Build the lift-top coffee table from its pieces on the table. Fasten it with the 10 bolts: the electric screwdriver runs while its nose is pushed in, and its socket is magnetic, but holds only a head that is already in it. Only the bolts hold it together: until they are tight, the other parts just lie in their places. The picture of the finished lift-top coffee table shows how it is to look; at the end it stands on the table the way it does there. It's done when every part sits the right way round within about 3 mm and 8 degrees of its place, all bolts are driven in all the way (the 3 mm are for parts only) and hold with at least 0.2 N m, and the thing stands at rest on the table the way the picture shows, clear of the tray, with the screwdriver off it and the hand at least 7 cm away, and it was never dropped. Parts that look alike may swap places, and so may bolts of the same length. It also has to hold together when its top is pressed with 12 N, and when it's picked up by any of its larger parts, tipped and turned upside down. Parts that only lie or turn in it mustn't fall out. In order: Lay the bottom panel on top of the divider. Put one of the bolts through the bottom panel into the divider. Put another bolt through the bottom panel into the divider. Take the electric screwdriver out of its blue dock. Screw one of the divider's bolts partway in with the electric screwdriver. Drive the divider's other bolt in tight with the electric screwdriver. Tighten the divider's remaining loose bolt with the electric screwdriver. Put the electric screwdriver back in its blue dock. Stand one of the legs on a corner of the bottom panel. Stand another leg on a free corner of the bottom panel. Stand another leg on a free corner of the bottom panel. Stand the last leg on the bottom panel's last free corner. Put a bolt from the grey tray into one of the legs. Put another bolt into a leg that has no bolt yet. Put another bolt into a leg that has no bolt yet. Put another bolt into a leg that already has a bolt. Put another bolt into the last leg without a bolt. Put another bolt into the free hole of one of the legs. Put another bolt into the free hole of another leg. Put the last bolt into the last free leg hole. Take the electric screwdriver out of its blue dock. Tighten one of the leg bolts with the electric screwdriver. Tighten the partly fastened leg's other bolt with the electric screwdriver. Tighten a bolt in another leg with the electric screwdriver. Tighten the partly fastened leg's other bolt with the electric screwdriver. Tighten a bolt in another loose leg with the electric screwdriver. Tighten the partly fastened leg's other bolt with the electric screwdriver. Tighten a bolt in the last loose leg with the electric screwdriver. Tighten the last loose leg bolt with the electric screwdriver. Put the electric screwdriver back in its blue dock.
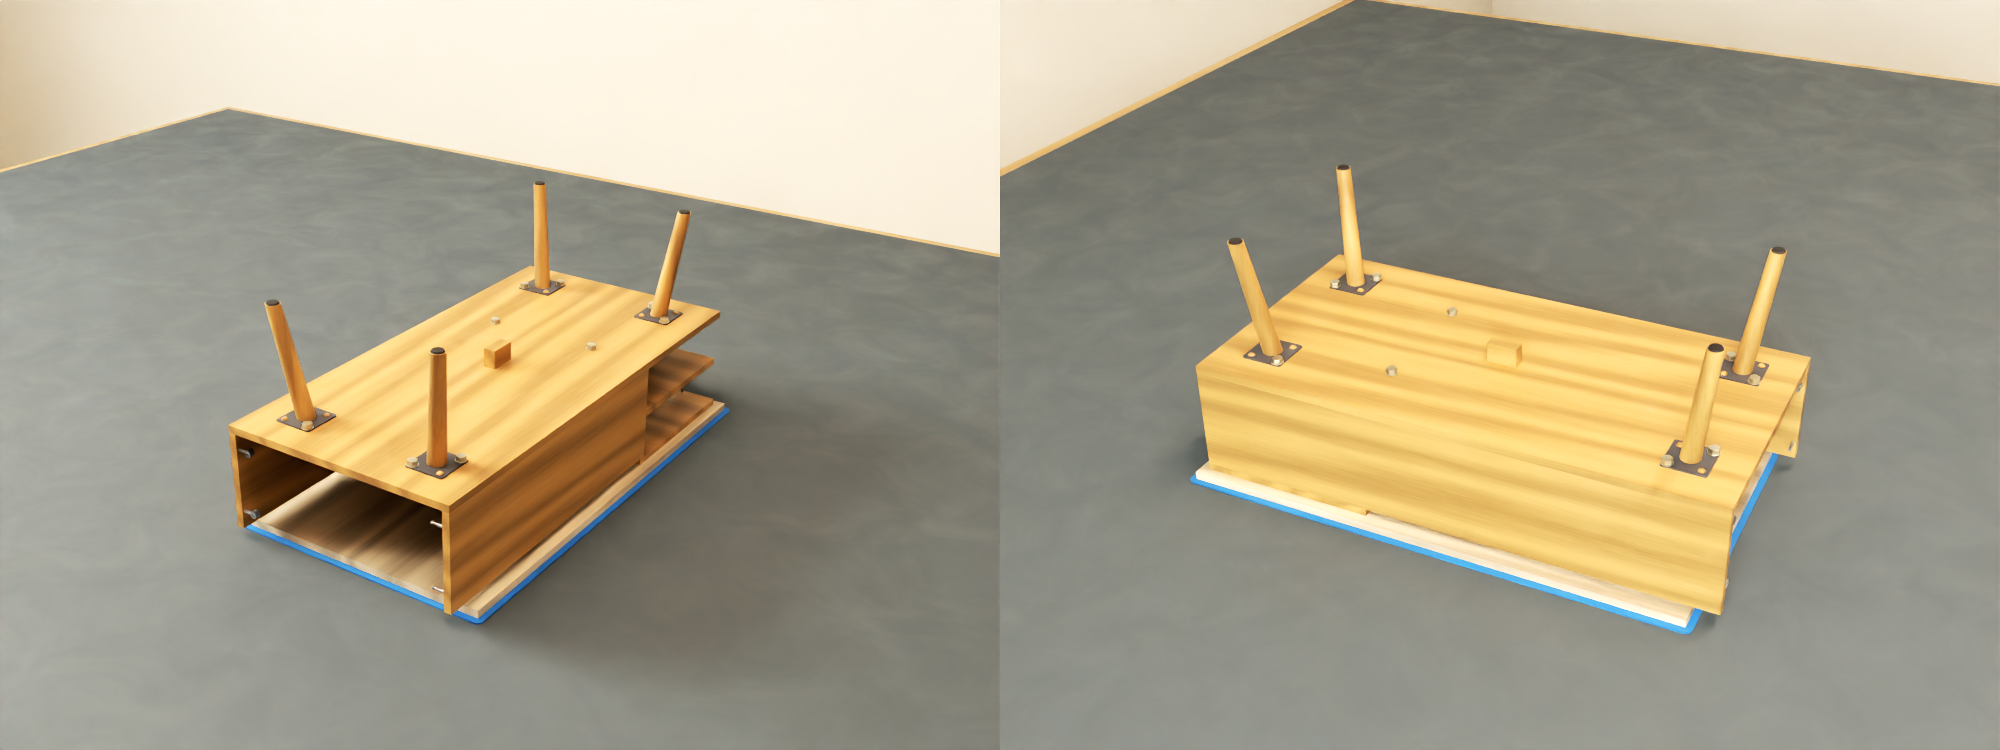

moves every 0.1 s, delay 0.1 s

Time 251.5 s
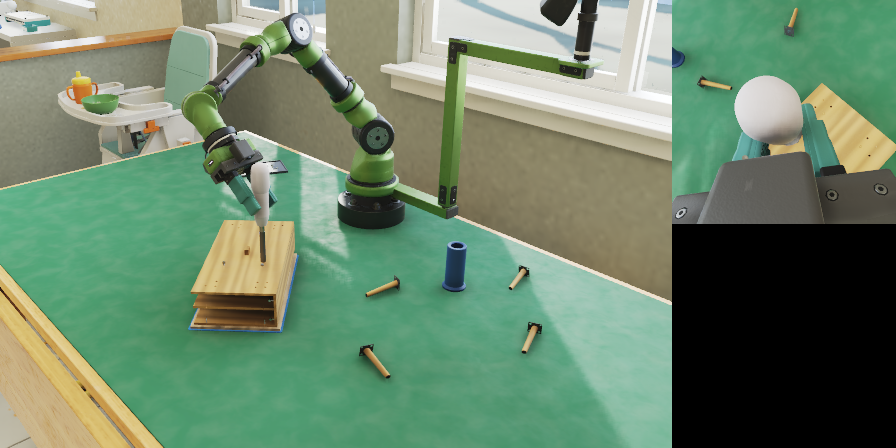C525 R467631542555570455437500423033e476566629

hold
hold
hold
hold
hold
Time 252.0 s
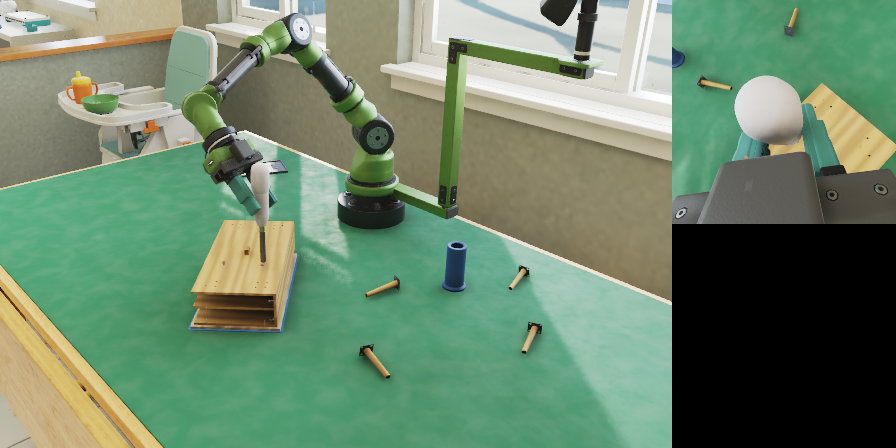C525 R467631542555570455437500423033e476566629

hold
hold
hold
hold
hold
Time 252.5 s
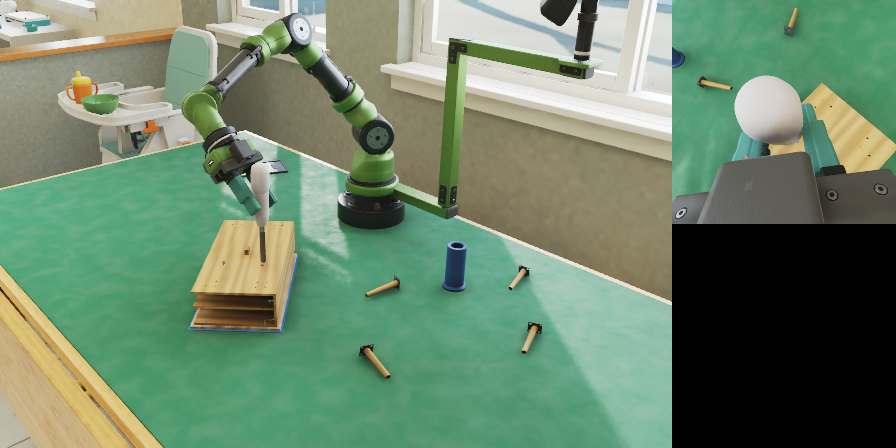C525 R467631542555570455437500423033e476566629

hold
hold
hold
hold
hold
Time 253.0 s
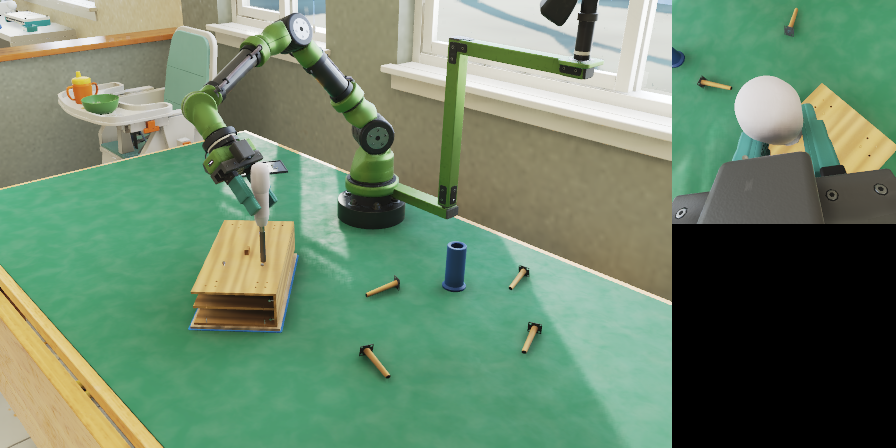C525 R467631542555570455437500423033e476566629

hold
hold
hold
hold
hold
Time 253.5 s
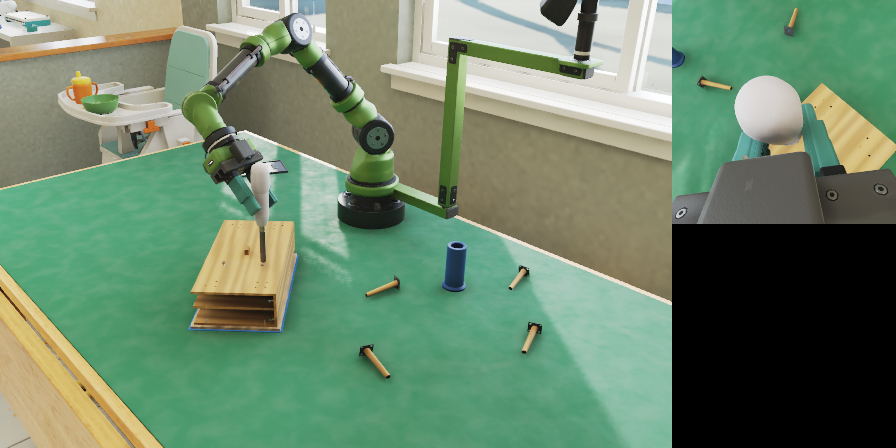C525 R467631542555570455437500423033e476566629

hold
hold
hold
hold
R500496500
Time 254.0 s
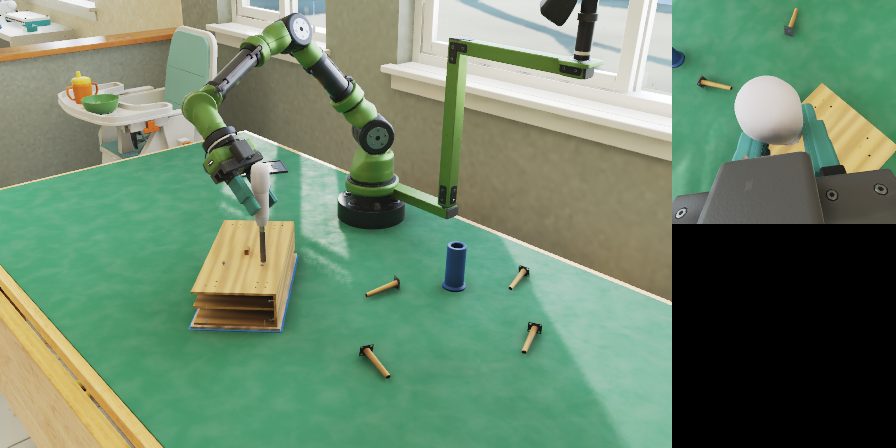C525 R467631542555570455437500423033e476566629

R498494500
R493494500
R486495501
R476495501
R468496501
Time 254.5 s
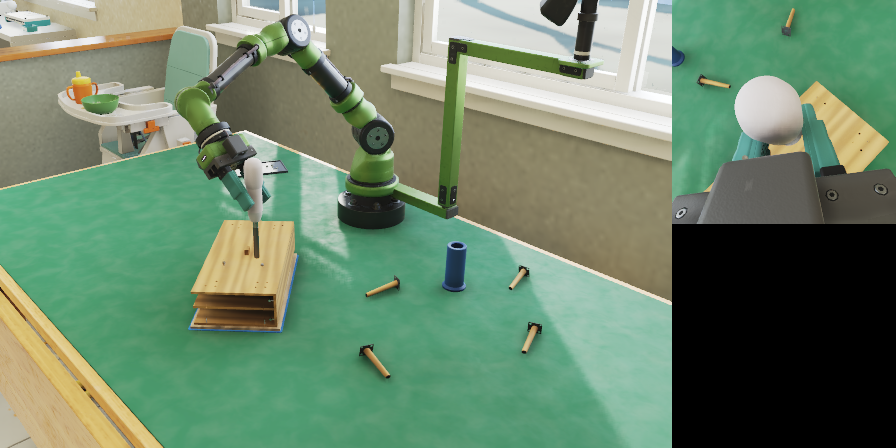C525 R461628542555570455437500423033e474568629

R467498501
R472499501
R481501501
R489503501
R495504500
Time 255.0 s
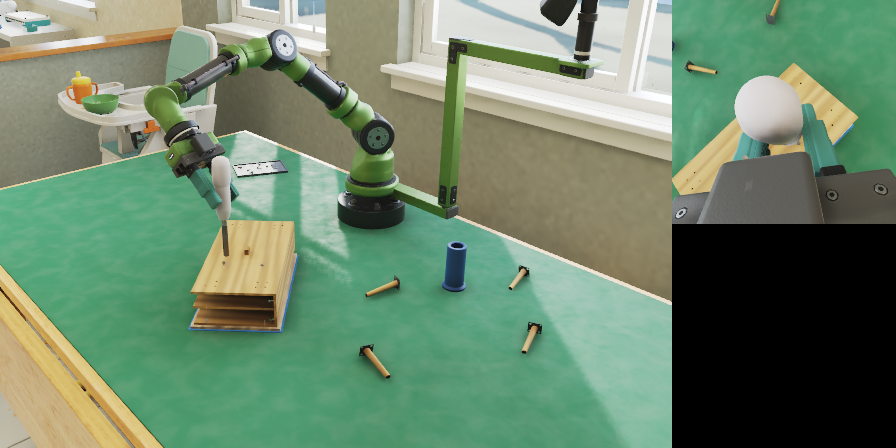C525 R449628542555570455437500423033e468575626

R498504500
hold
hold
hold
hold
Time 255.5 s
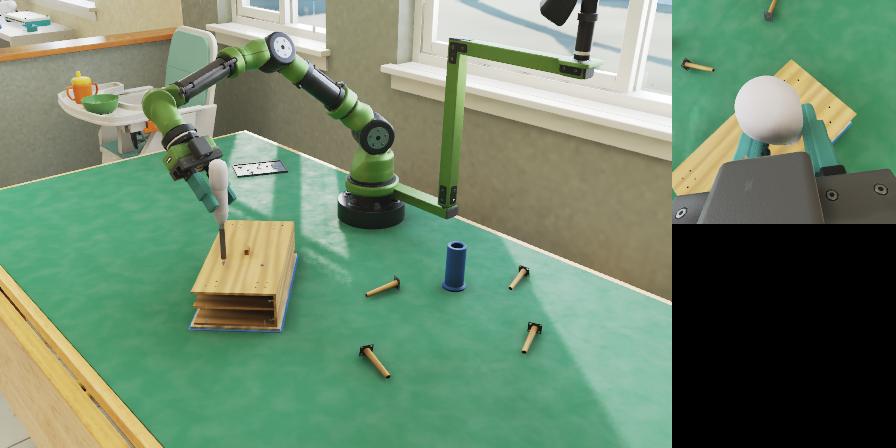C525 R448629542555570455437500423033e467576626

hold
hold
hold
hold
hold
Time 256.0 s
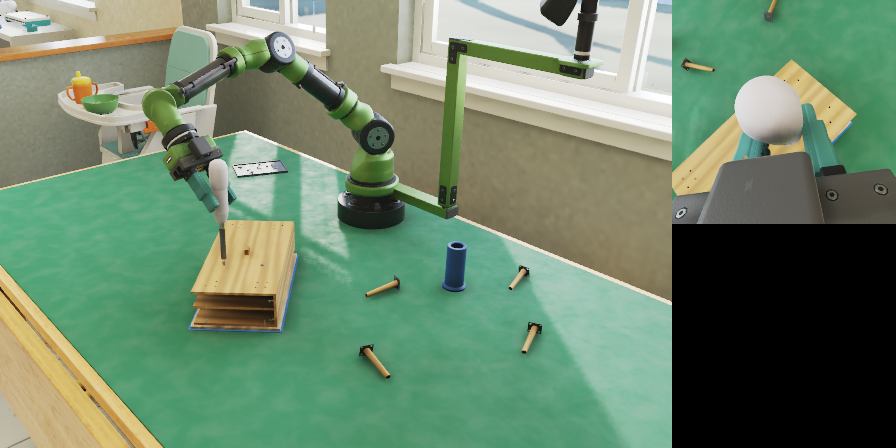C525 R448629542555570455437500423033e467576626

hold
hold
hold
hold
hold
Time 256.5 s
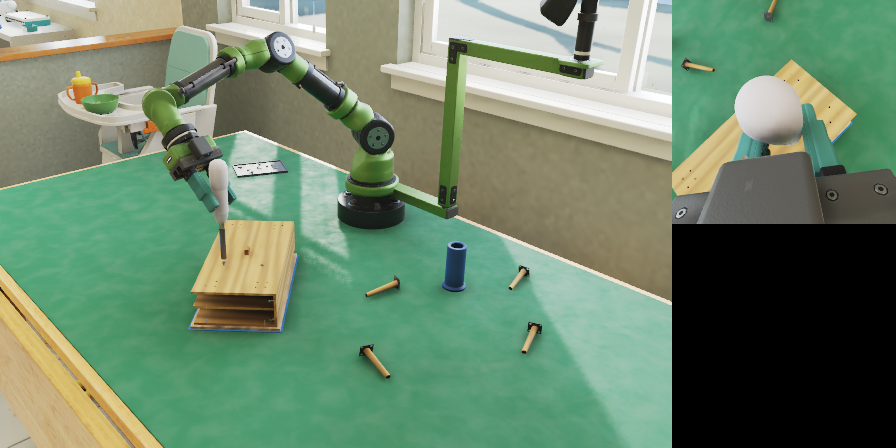C525 R448629542555570455437500423033e467576626

hold
hold
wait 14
R500500500
R500502500
R500503500
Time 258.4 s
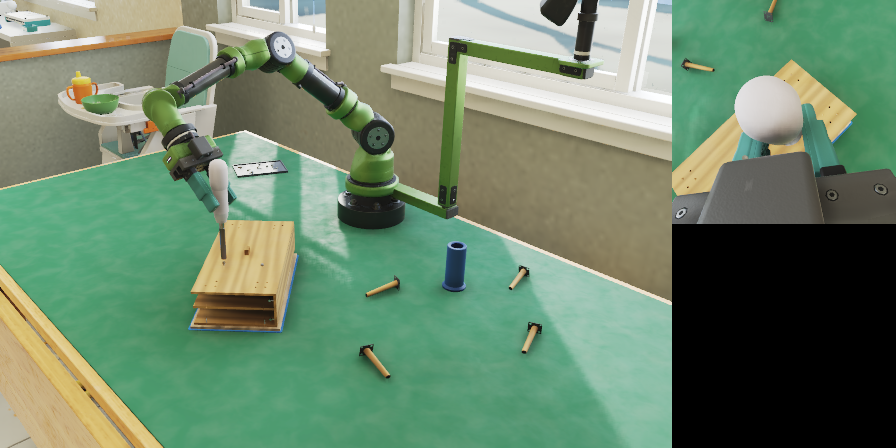C525 R448629542555570455437500423033e467576626

R499503501
R499503501
R500503500
R500503500
R500503501
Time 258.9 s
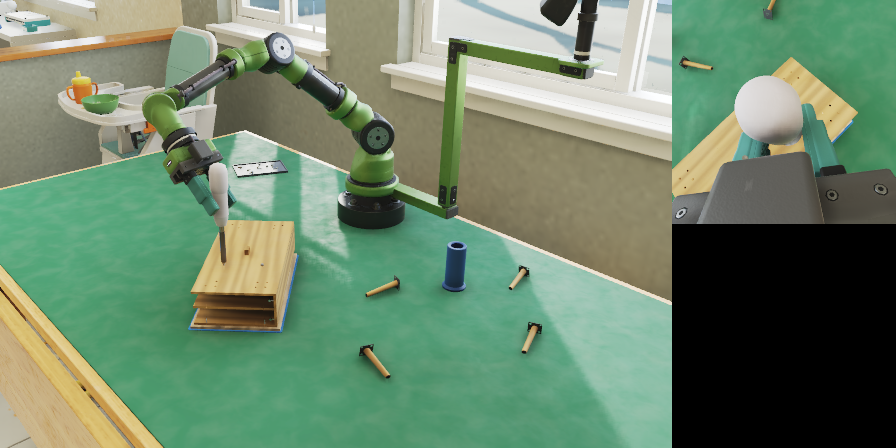C525 R448631543555570455437500423033e467576626

R499504502
R499506501
R499507501
R500507501
R500507501
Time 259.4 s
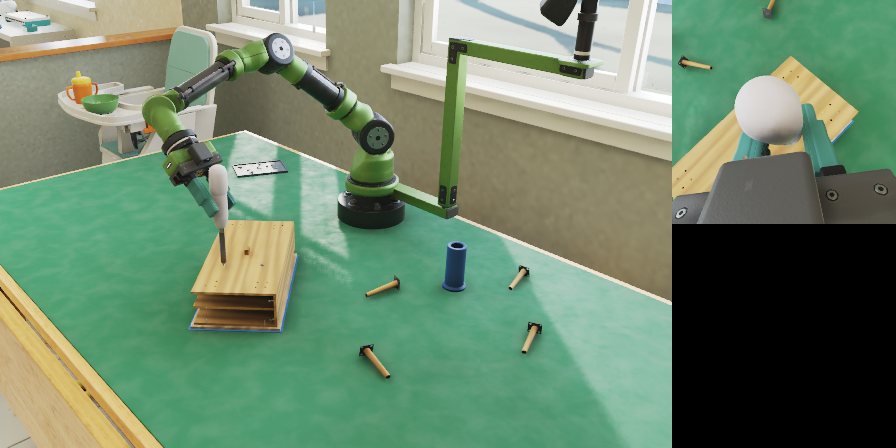C525 R448632543555570454437500423033e466576626

hold
hold
hold
R500506501
hold
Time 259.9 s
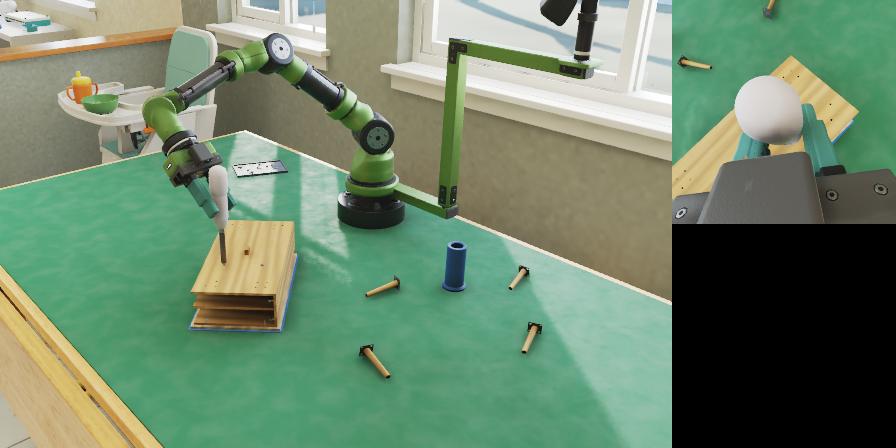C525 R448633543555570454437500423033e466576627

hold
R499508501
R499509501
hold
R499508502
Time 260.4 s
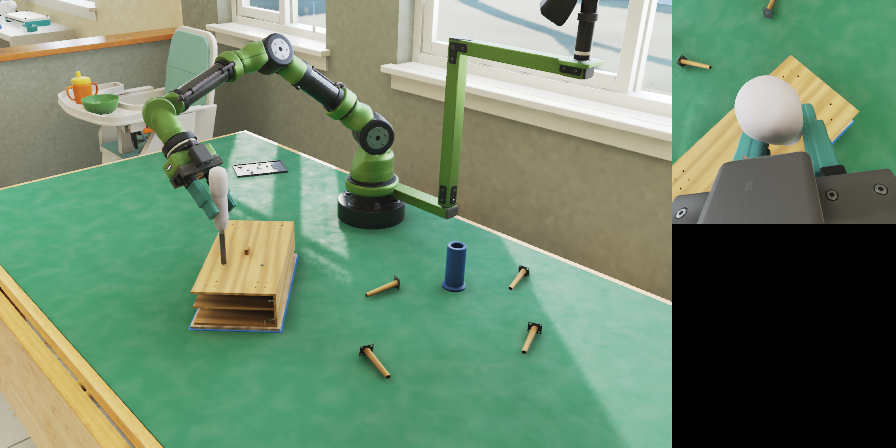C525 R448633543556569454437500423033e466577627

R500509502
R500510502
hold
hold
R499510501
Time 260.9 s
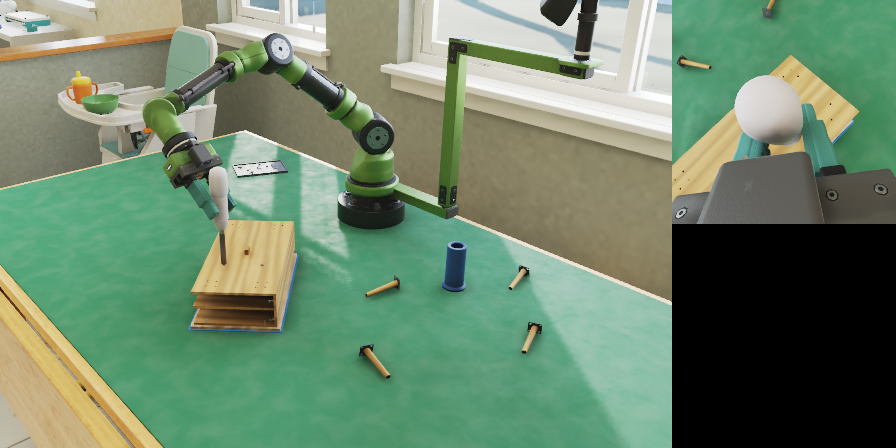C525 R448633543556569454437499423033e466577627

hold
R500511501
hold
hold
R500510502
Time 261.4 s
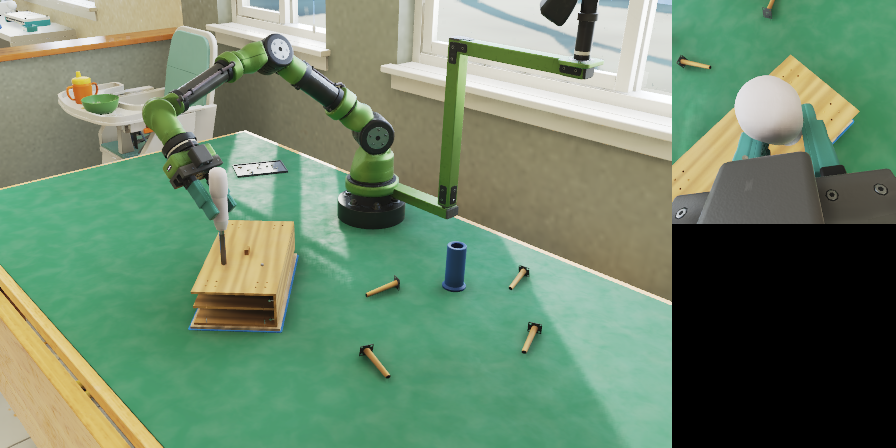C525 R448633543556569454436500423033e466577627

hold
hold
R499511501
hold
hold
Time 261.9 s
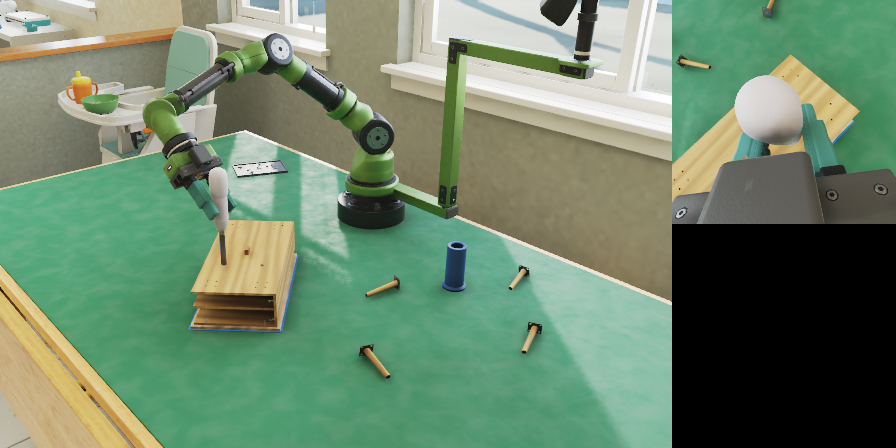C525 R448634543556569454437500423033e466577627

hold
R500510502
hold
hold
hold
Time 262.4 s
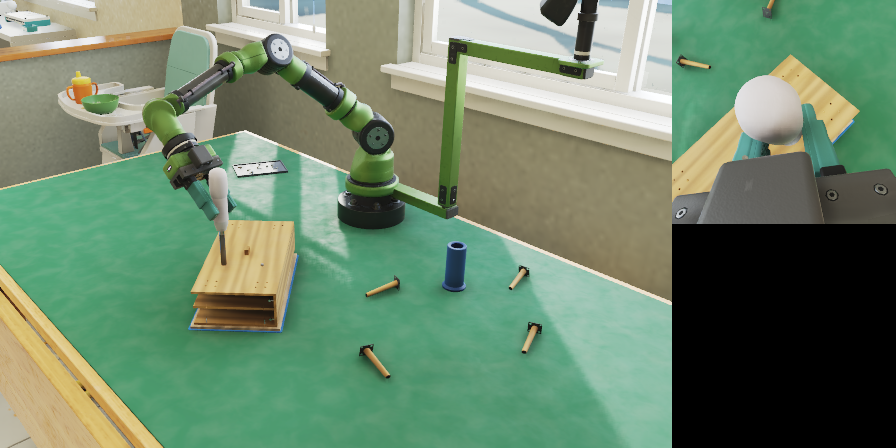C525 R448634543556569454437499423033e466577627

R500510501
R500511501
hold
hold
hold
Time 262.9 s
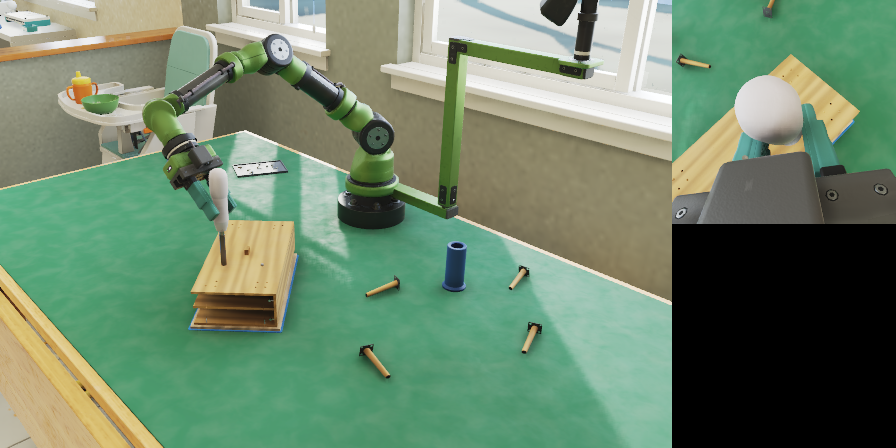C525 R448634543556569454437499422033e466577627

R499510502
hold
hold
hold
hold
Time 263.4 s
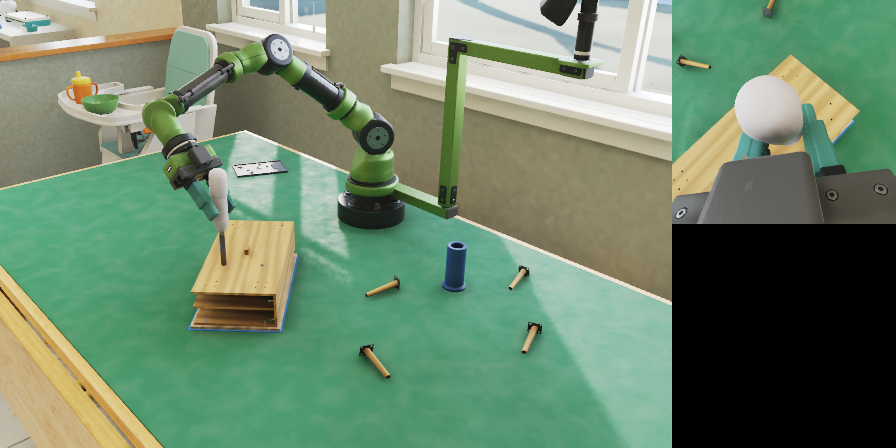C525 R448634543556569454437500423033e466577627

R500511501
hold
hold
hold
hold
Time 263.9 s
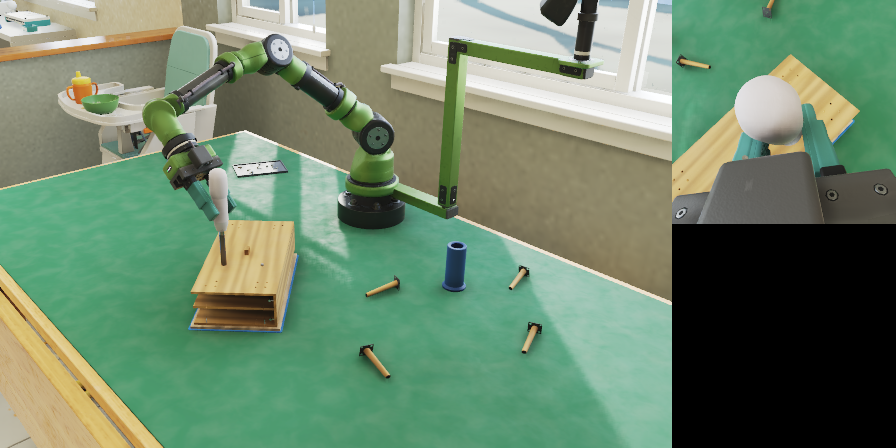C525 R448634543556569454437500423033e466577627

hold
hold
hold
Re495505504
hold
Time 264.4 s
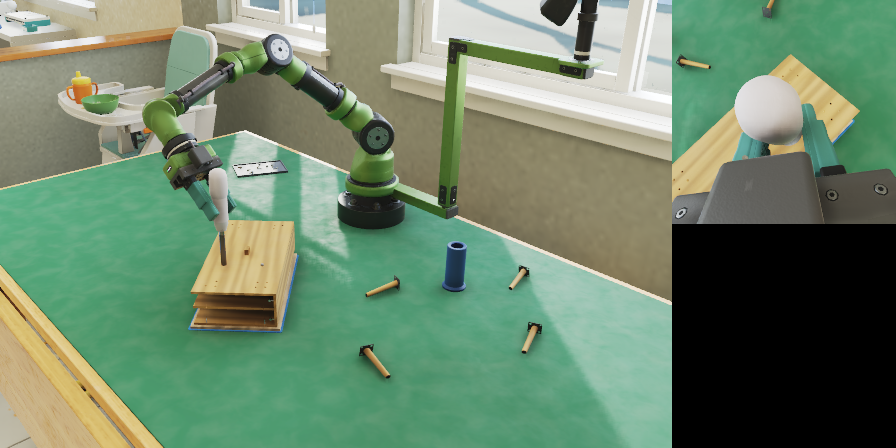C525 R448634543556569454437500423033e465577627

hold
hold
hold
hold
hold
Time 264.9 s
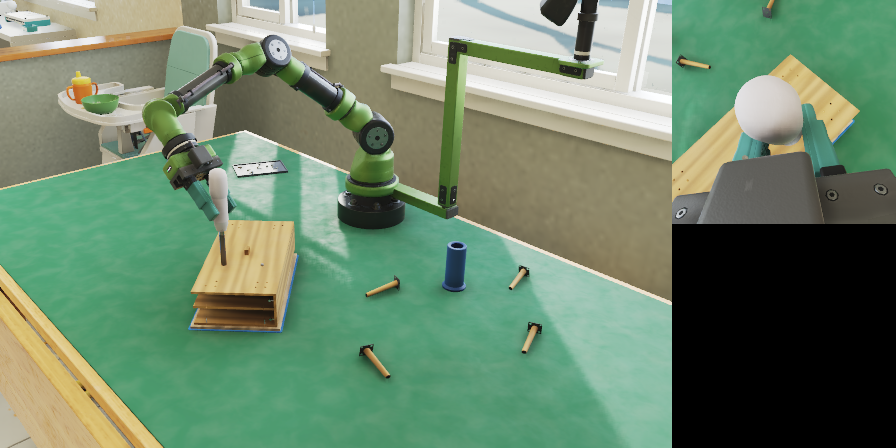C525 R448634543556569454436500423033e465578628

hold
hold
hold
hold
hold
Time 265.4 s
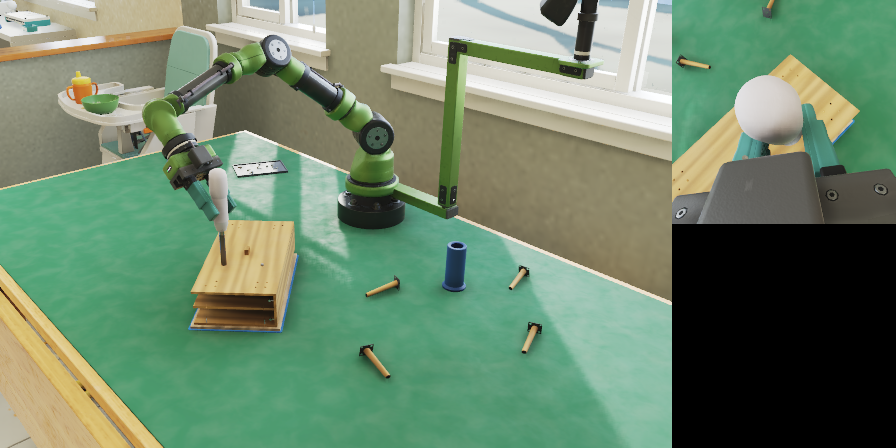C525 R448634543556569454436500423033e465578628

hold
hold
hold
hold
R500510502
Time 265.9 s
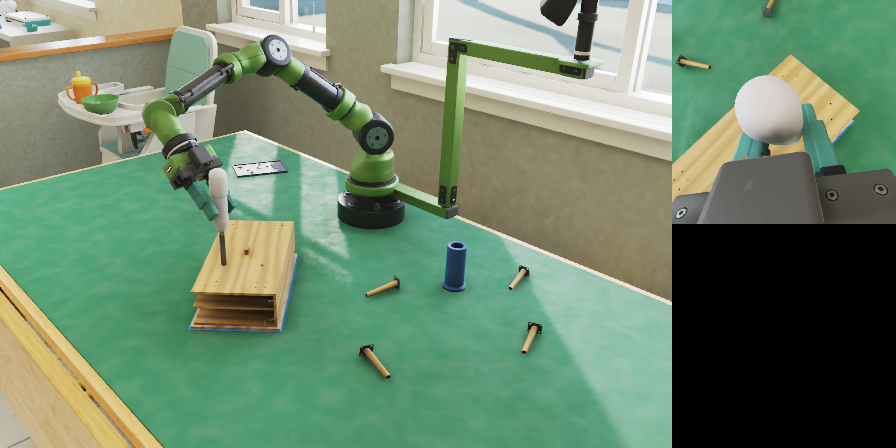C525 R448634543556569454436500423033e465578628

R500506501
R500501500
R500496499
R500493499
R500492500
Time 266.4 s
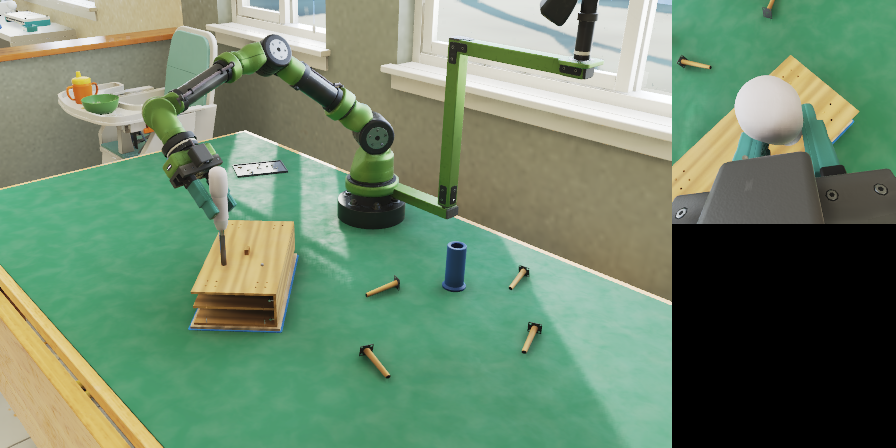C525 R448633543555570455437500423033e465577627

R501491500
R505493500
R512494499
R523494499
R533494498
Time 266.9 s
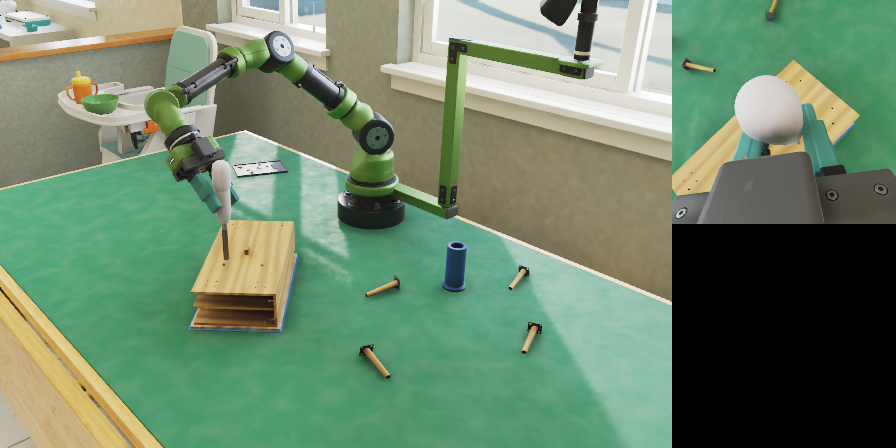C525 R452629542555570455437500423033e469573629

R533495498
R528497498
R519500499
R512502500
R505503500
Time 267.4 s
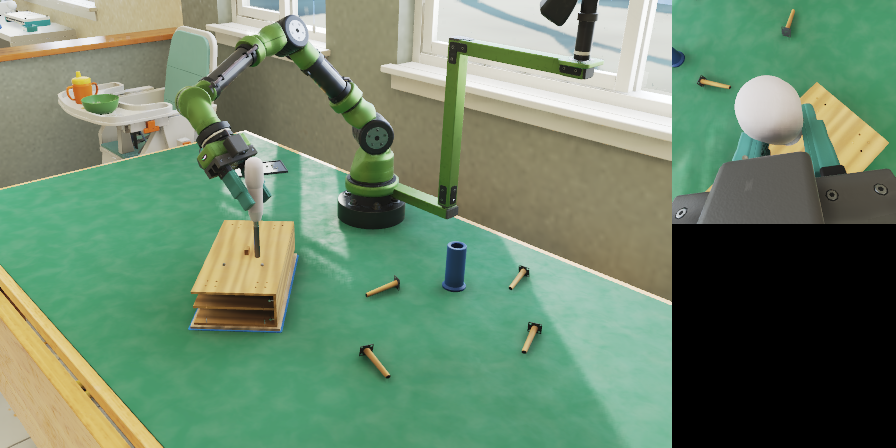C525 R466628541555570455436500423033e475567631

R501502500
hold
hold
R500500500
hold
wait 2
